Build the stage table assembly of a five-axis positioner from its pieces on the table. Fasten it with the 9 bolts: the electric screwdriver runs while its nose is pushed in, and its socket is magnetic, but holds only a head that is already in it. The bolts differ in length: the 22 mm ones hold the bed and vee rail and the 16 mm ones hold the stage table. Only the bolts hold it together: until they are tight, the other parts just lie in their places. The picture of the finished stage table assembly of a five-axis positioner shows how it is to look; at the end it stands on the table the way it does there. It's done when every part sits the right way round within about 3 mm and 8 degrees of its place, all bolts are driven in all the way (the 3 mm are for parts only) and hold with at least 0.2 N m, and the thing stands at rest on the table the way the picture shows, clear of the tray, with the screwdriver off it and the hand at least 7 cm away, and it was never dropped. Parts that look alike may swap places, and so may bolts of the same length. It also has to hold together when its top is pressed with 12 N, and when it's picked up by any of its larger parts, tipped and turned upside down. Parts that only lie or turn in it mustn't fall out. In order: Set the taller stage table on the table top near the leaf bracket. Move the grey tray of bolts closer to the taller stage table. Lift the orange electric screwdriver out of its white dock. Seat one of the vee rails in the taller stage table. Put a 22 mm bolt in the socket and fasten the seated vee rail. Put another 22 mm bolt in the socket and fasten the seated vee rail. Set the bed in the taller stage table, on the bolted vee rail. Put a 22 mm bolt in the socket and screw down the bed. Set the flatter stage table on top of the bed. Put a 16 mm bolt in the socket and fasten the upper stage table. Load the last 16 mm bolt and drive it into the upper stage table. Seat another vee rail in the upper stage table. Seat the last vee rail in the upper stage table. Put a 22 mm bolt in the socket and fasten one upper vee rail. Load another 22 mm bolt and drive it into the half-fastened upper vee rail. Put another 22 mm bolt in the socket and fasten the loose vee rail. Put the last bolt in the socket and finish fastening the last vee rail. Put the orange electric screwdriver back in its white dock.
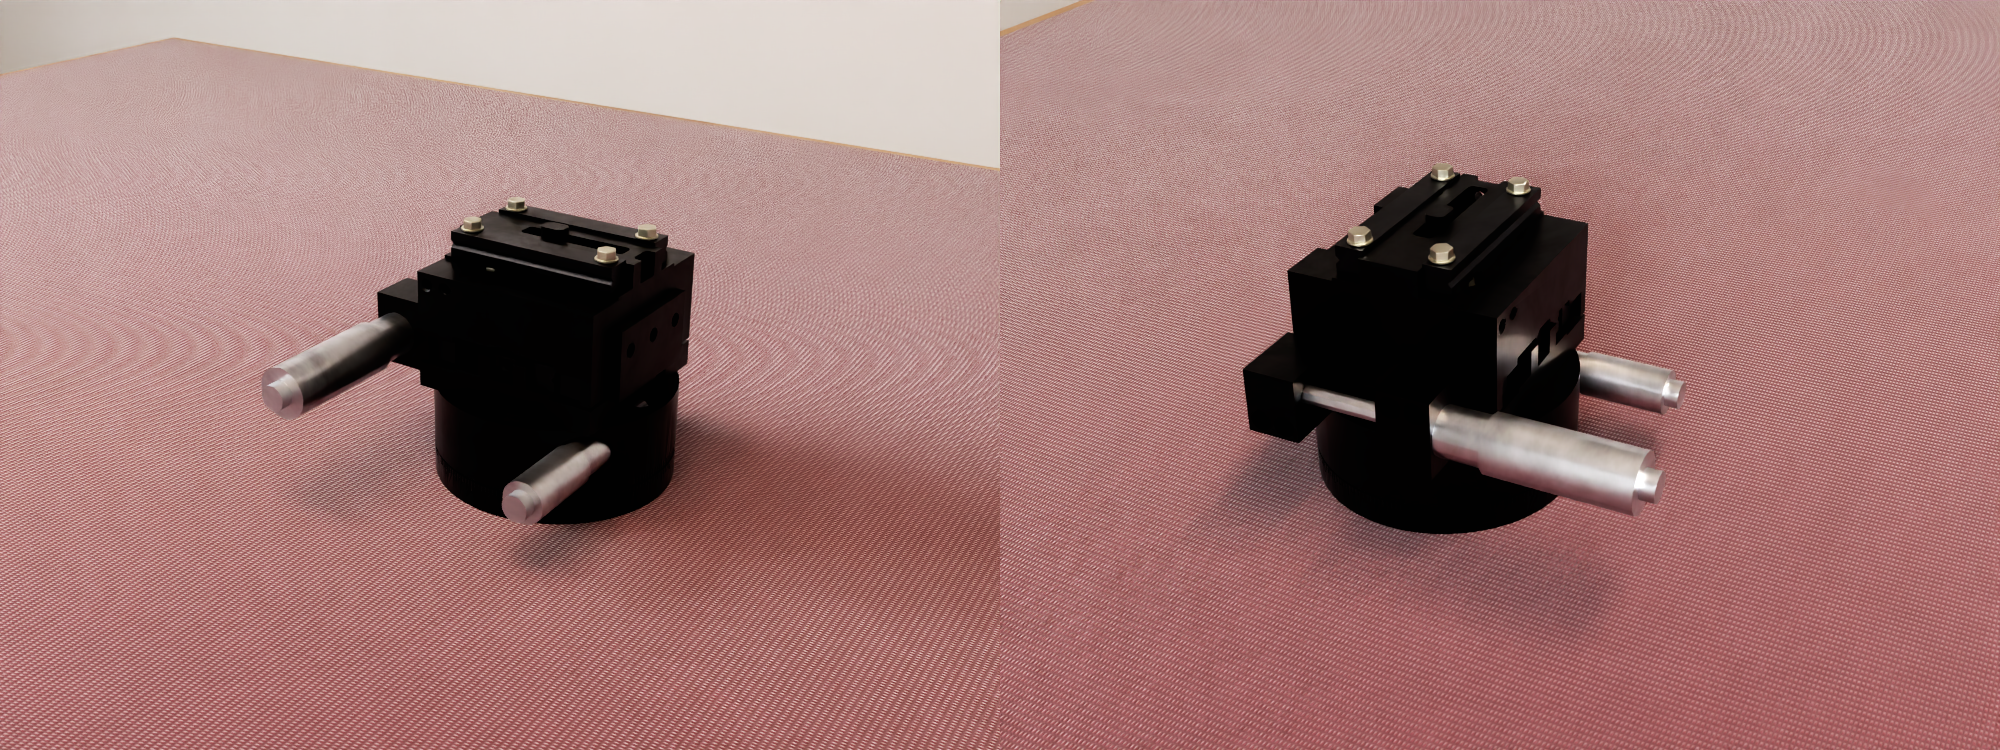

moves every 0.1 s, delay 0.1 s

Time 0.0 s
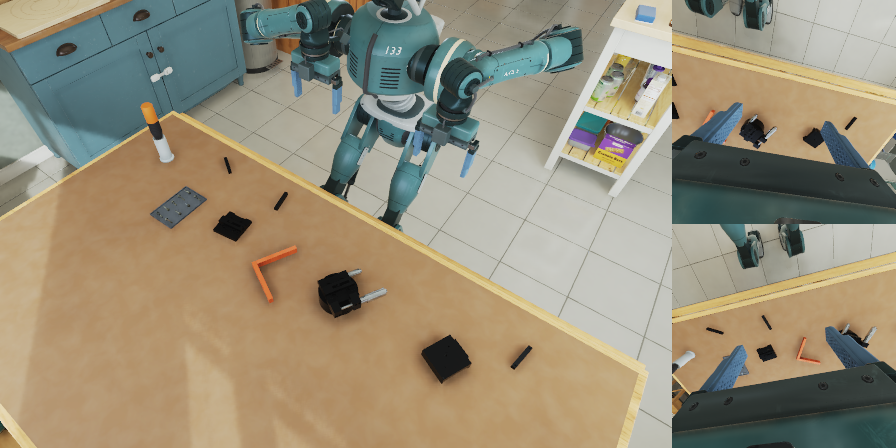C551 R489669482501600500581499441110e448647536 L561677436500600499581500441110e624629476

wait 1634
R500501500 L500501500
Re497497500 Le502495498
Le503490497
Le503488497
Re494493500 Le503489497
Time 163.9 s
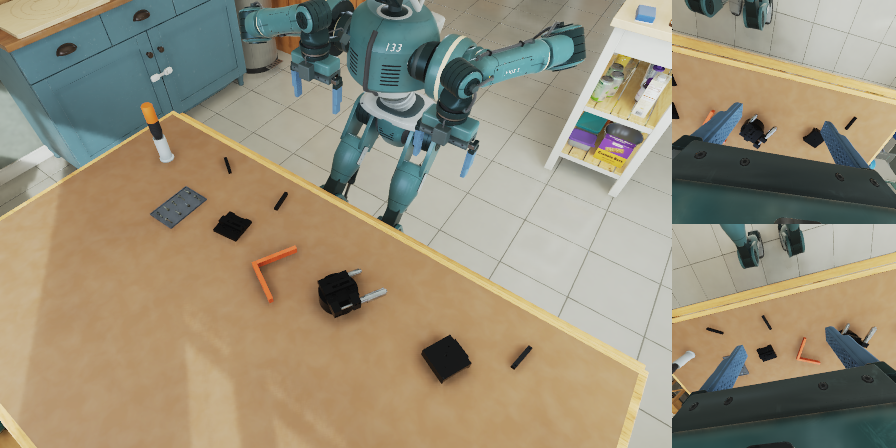C551 R489669482501600500581499441110e447645536 L561677436500600499581499441110e625627475

Re495492500 Le502489497
L500500500e502489497
R500500500
R500499500e497495500 L500499500e501492498
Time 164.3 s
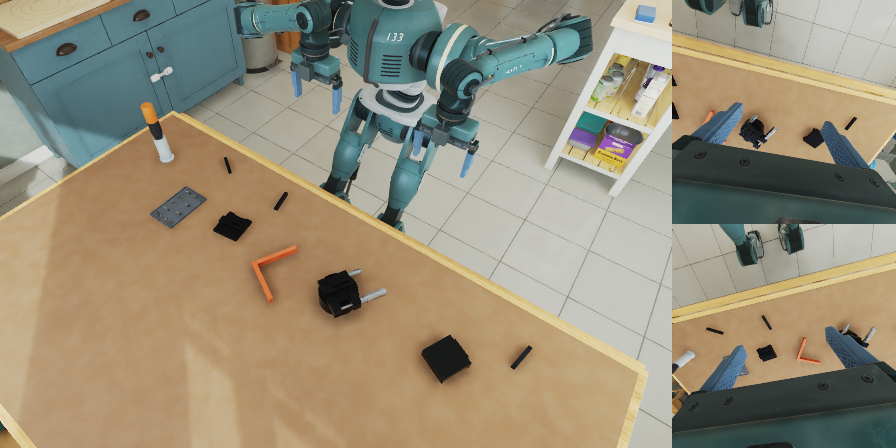C551 R489670482501600500581499441110e444641536 L561677436500600499581499441110e626622474

hold
hold
hold
hold
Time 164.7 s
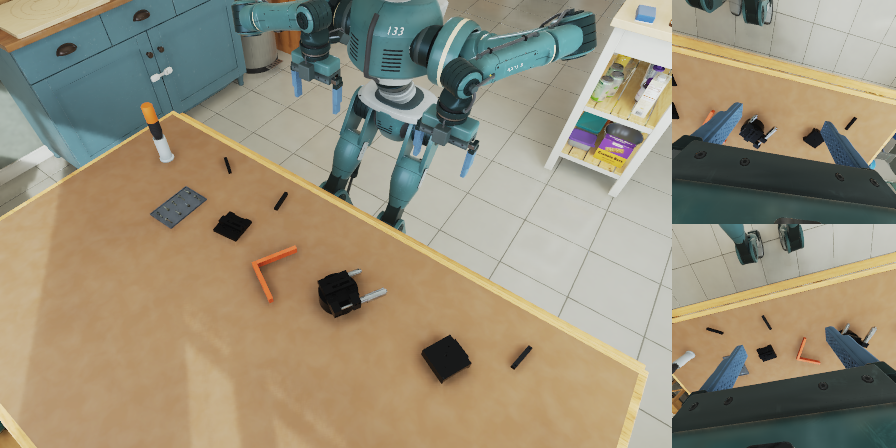C551 R489670482501600500581499441110e444641536 L561677436500600499581500441110e626620473

hold
hold
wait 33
L500500498
L500500495499500502500
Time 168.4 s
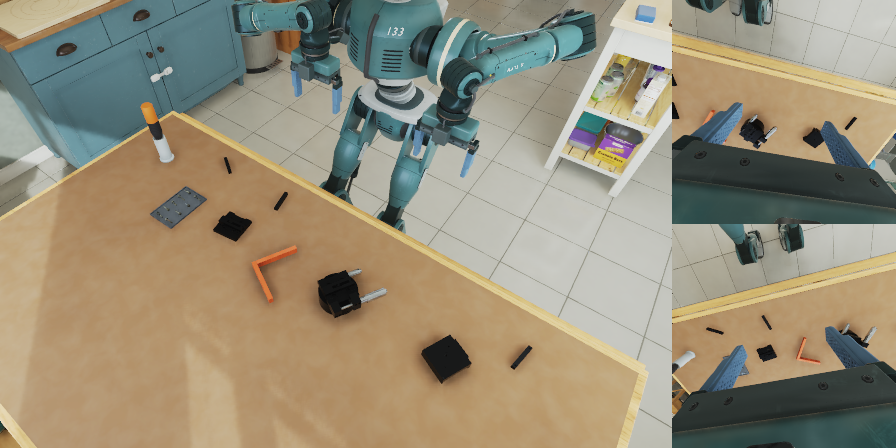C551 R489669482501600500581499441110e444641536 L561677435500600499581500441110e626620473

L500501491497500504500
L501501487495500506500e510506503
L502500483494500508500
L502500478493500510500e514511504
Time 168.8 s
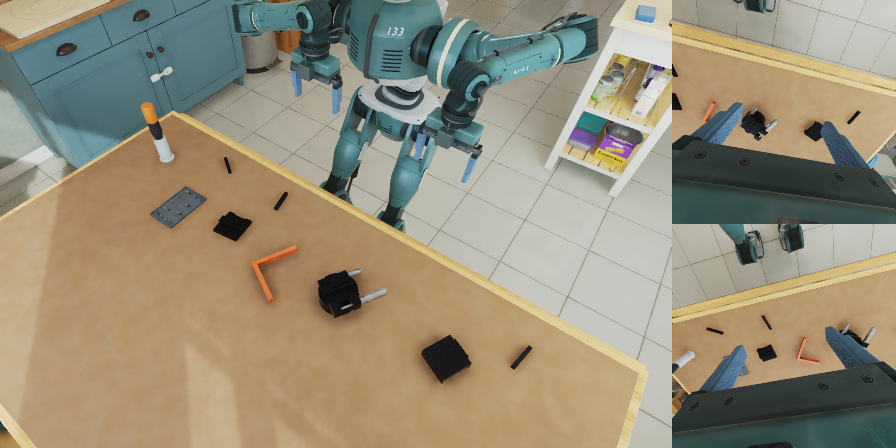C551 R489669482501600500581499441110e444641536 L561677431493600493581502441110e628622474

L502500474491499512500
L503499470489500513500e518517504
L503499467487500514500
L503498464485500515500e518525504
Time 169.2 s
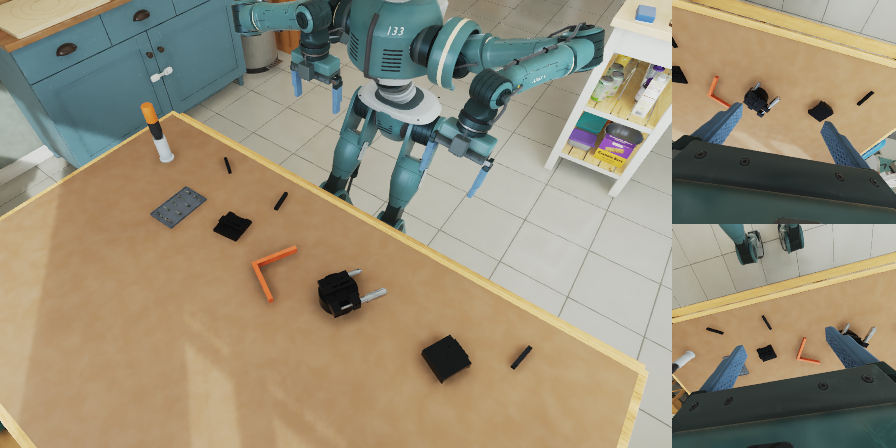C551 R489669482501600500581499441110e444640536 L563677419475595479580508440110e635628475

L503498462484501516500e517528504
L502496460482502516500e516532503
L500496460480502516500e513536501
L498496461478502515500e510539500
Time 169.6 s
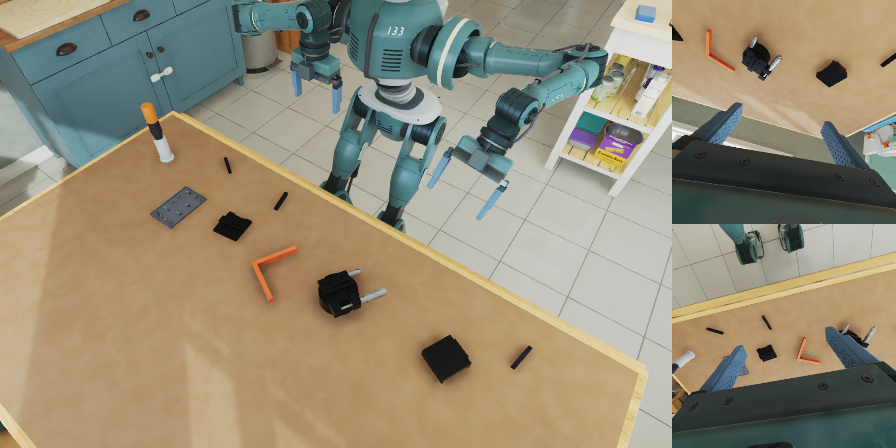C551 R489669482501600500581499441110e444641536 L564676402453578458576511436110e642640476

L495495462476503515500
L490493464475503515500
L484491466472503514500e495542493
L478487470469504512500e489545490
